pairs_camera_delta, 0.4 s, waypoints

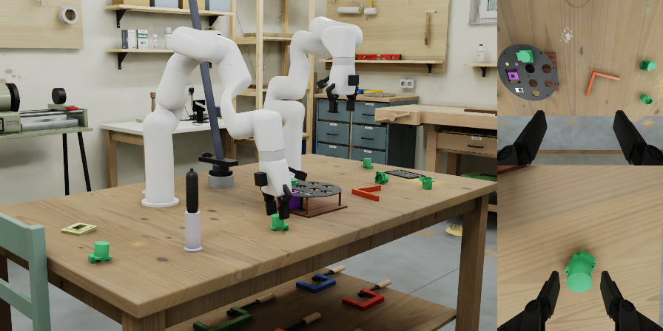R 83 127 1715, 11 97 19, 50 11 -86, 58. L 327 -200 2084, 0 98 18, 72 -12 69, 89. Camera 498, 0 -98 -18

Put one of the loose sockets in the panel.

R: position x=+0 y=+18 z=+3 rotation rx=-0.1 ry=+0.1 rz=-0.1
